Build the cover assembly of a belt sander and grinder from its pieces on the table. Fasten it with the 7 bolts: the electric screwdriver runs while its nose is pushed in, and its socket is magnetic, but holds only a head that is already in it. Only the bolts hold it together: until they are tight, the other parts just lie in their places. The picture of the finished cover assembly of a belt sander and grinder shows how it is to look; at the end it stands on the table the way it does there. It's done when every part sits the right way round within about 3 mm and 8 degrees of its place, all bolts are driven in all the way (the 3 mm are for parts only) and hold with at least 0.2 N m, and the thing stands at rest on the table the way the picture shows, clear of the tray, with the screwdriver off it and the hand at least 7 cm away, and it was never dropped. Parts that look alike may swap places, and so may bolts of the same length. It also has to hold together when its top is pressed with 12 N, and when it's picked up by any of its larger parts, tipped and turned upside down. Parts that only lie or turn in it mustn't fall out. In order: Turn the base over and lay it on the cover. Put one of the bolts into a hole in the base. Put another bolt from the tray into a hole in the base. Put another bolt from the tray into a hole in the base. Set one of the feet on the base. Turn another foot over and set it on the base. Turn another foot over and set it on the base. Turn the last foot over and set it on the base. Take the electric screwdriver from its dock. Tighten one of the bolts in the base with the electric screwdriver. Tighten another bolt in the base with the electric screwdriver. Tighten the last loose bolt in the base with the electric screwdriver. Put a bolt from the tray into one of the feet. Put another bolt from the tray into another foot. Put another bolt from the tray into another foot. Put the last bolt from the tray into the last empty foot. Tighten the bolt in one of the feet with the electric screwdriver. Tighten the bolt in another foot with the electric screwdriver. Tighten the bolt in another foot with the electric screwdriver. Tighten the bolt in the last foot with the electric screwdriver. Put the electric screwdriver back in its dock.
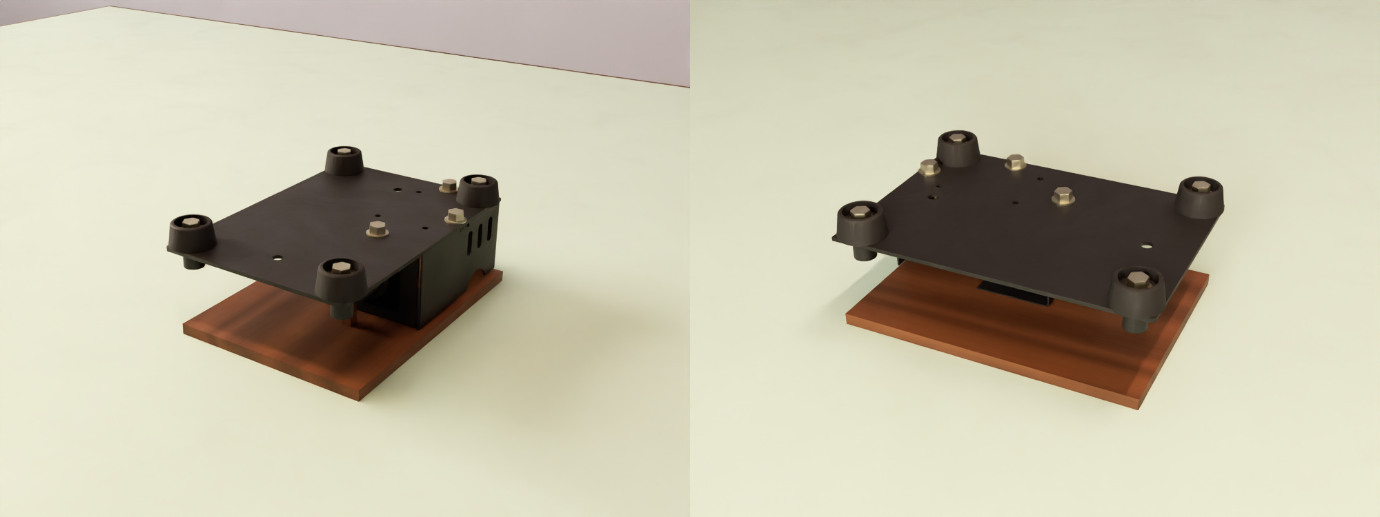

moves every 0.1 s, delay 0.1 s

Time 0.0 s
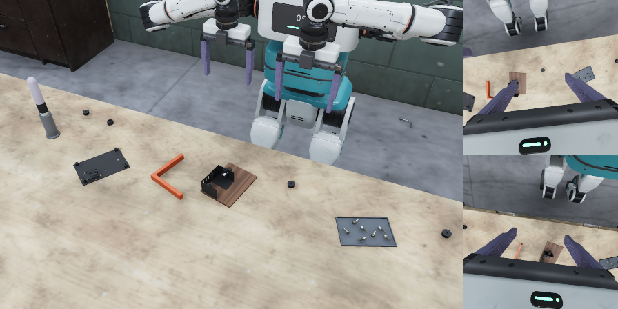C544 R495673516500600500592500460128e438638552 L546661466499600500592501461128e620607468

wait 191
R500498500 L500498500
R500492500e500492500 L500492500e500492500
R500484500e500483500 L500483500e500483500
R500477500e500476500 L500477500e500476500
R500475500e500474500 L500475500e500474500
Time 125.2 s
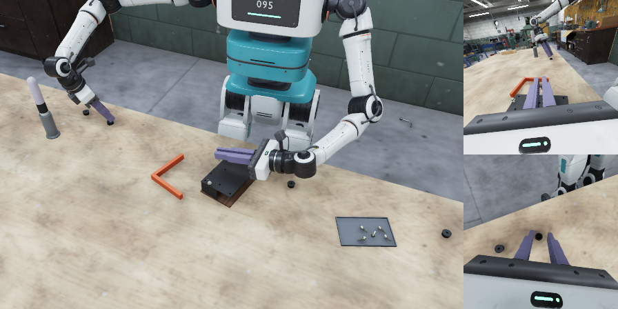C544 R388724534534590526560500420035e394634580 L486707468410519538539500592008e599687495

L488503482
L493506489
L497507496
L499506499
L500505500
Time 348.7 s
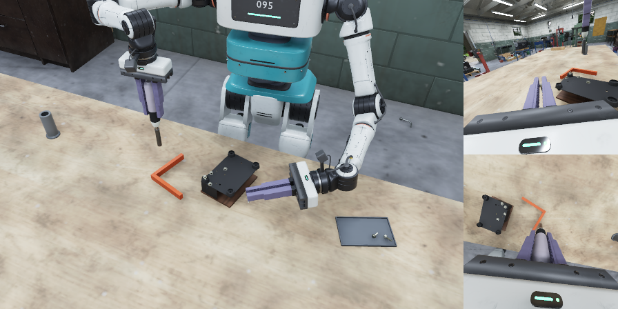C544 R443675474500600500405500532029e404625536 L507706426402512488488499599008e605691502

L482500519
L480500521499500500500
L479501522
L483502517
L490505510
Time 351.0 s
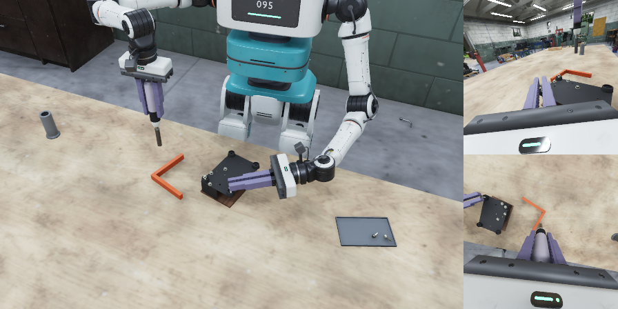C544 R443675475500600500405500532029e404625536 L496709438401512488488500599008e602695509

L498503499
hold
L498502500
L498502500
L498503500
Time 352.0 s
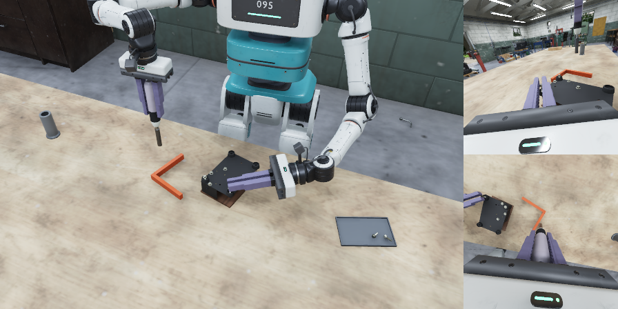C544 R443675475500600500405500532029e404625536 L495709437401512488488500599008e602695509

hold
hold
hold
hold
L499503500
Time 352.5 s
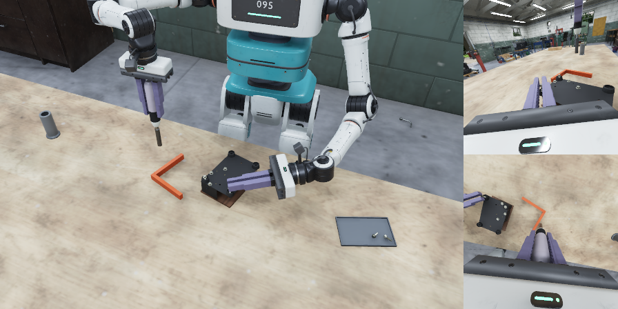C544 R443675475500600500405500532029e404625536 L495709437401512488488500599008e602695509

L500503501
L501503501
L502503501
L503502501
L504502501
hold
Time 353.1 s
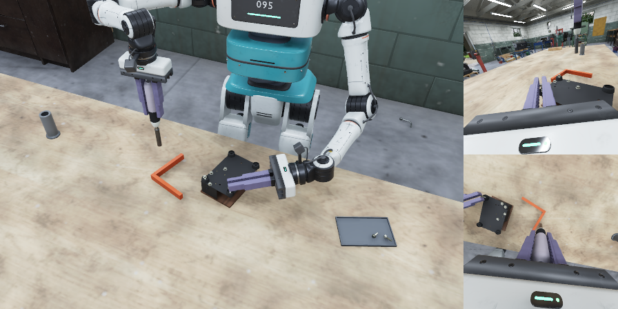C544 R443675475500600500405500532029e404625536 L495709438401512487487500599008e602695509

hold
L501500500
hold
hold
hold
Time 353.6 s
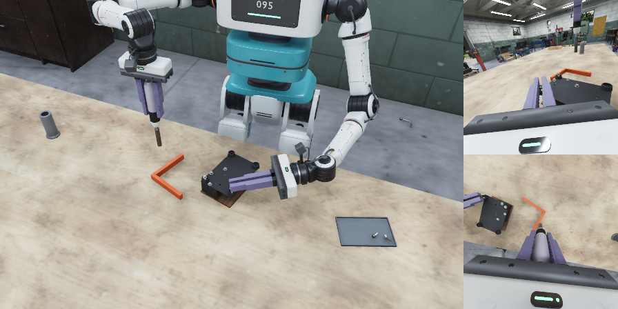C544 R443675474500600500405500532029e404625536 L496710438402513488488500599008e603695509

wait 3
L499501500
L498502500
L498503500
L499503500
L500503500
L500504500
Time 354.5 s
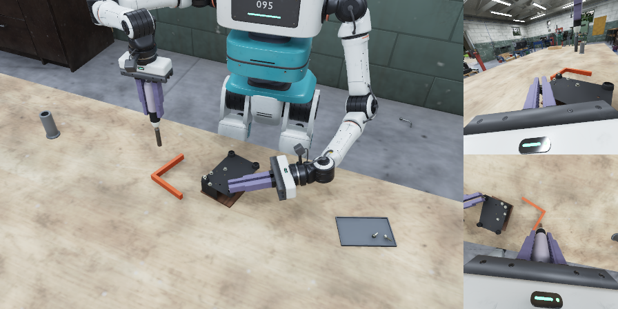C544 R443675474500600500405500532029e404625536 L496711438402512488488500599008e602696509

hold
hold
hold
hold
hold
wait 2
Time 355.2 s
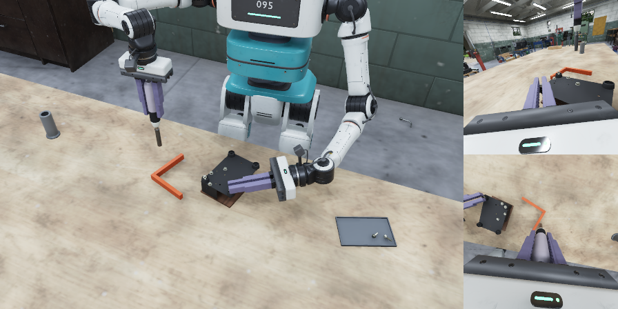C544 R443675475500600500405500532029e404625536 L495712438402512488488500599008e601696510

hold
hold
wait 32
L501501500500500500514
L501501500500500500506
L500501500
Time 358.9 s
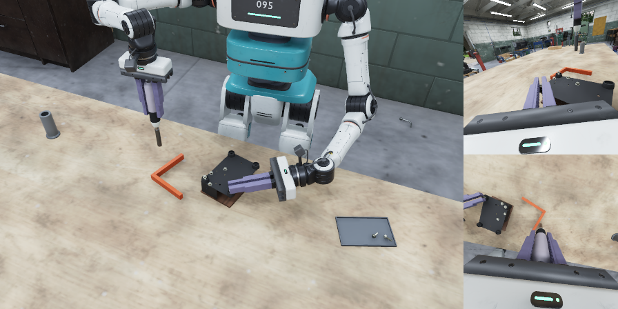C544 R443675475500600500405500532029e404625536 L496712438401512488488500599008e601696510

hold
hold
hold
L501495500
L504488500
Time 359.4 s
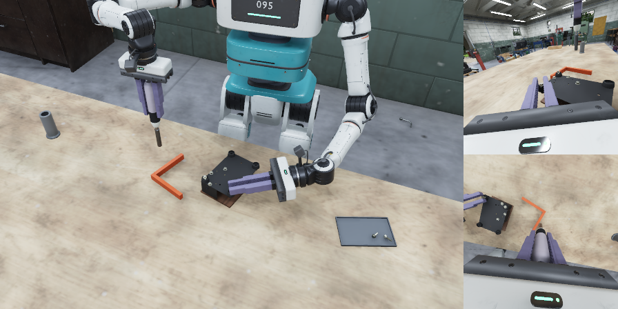C544 R443675474500600500405500532029e404625536 L496713438402512488488500599014e601696510

L514488498502499496500
L528494494505498491500e528489494
L540501490508498487500
L548506486510497484500
L552508485510496482500
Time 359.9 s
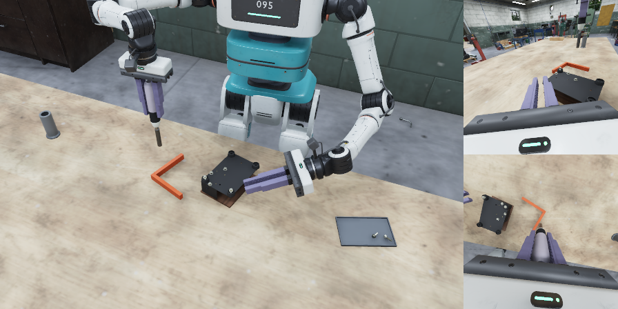C544 R443675475500600500405500532029e404625536 L509709435405528486484493598014e613691507

L553507487509496482500
L553507488509495482500e529474490
L554506487509494481500
L555505487509493481500
L555505487508493482500
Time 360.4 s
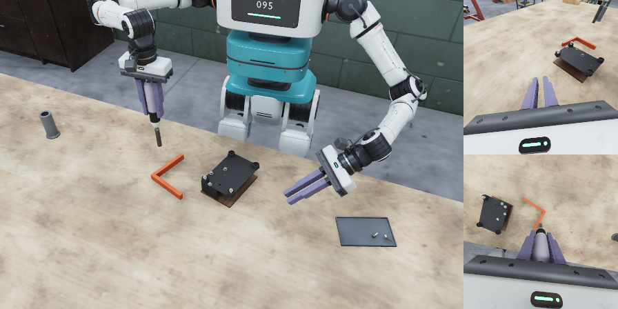C544 R443675475500600500405500532029e404625536 L539713427422561485470484594014e631676501

L555506487508492482500
L556507487507492481500
L556506487506491481500
L555505487506491481500
L556504486505491482500
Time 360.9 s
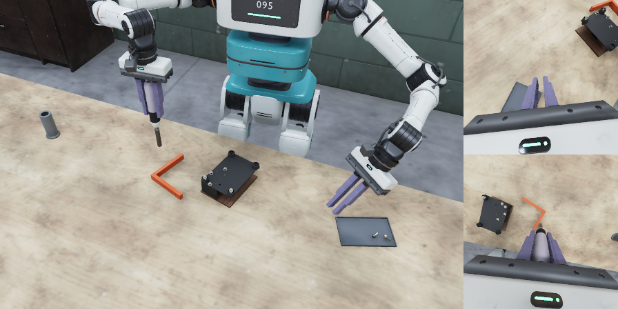C544 R443675474500600500405500532029e404625536 L566716421447583485452485587014e639663497

L556504487505490482500
L553504489504490482500
L547504489502491484500
L535507492501494488500
L518511496501497493500
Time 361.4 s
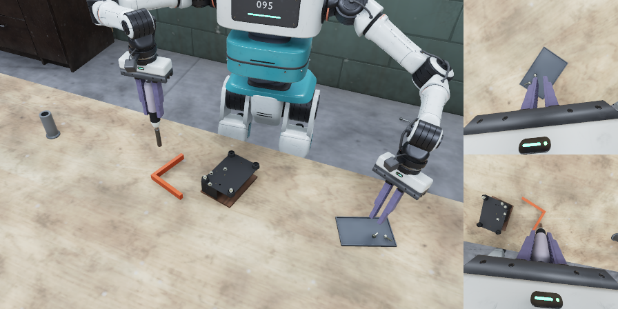C544 R443675475500600500405500532029e404625536 L597719414481597485434498575014e640656493

L505511499
hold
hold
L500500500
hold
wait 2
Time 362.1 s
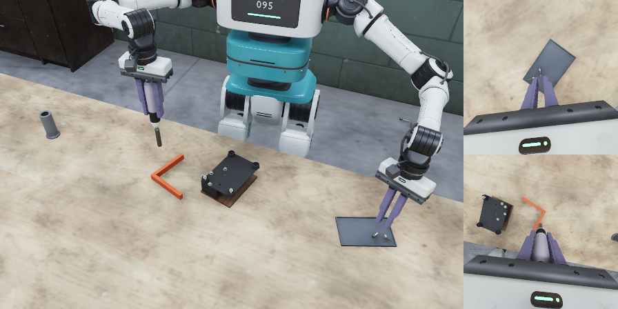C544 R443675474500600500405500532029e404625536 L599722413485598486433500574014e639657492

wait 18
L496502497
L491505491502500498500
L486508486503499497500
L481509484503499497500
L485510488502500497500
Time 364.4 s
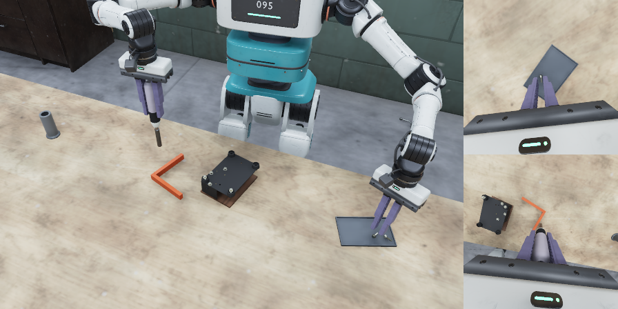C544 R443675474500600500405500532029e404625536 L595725409487599489432499573014e633658487

L492511493
L498509497500500499500
L500506499
L500504500
L501503500
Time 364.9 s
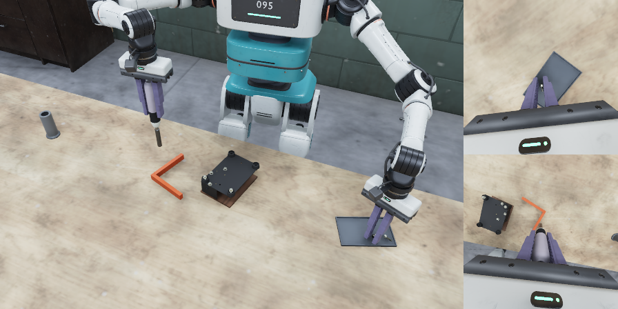C544 R443675474500600500405500532029e404625536 L592729406490599491432500573014e626660482

L501502500
hold
hold
L500500500500500500495
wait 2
L500500500500500500505
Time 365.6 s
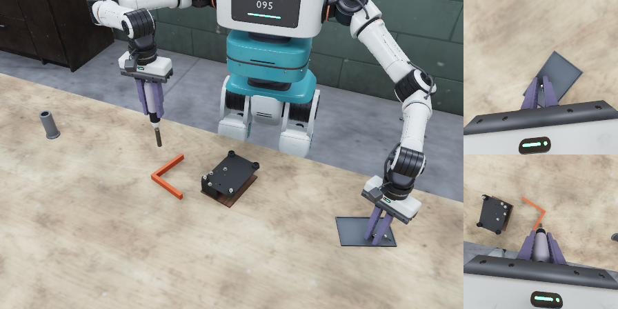C544 R443675475500600500405500532029e404625536 L592730406490599491432500573014e626660483

hold
hold
L500500500500500500495
L500500500500500500495
L500500500500500500495
